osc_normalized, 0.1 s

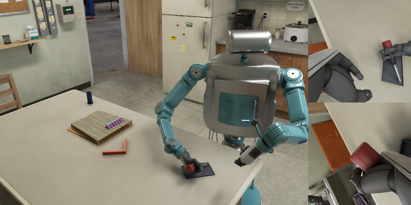R 505 -110 94, 19 91 37, 47 25 -84, 0, tips 34 65 102, 21 40 65, 5 39 65. L 510 35 178, -66 -34 -68, -74 44 50, 14, tips 15 -26 124, 15 -68 125, 7 -44 74. Base. Camera 1513 8 899, -85 -31 -43, -33 94 -3

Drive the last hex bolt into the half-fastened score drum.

[-0.010, 0.004, -0.001, 0.000, 0.000, 0.000, 1.00, 0.000, 0.000, 0.000, 0.000, 0.000, 0.000, 0.000, 0.000, 0.000, 0.000, 0.000, 0.000, 0.000, 0.000, 0.000, 0.70, 0.000, 0.000, 0.000, 0.000, 0.000, 0.000, 0.000, 0.000, 0.000, 0.000, 0.000, 0.000]
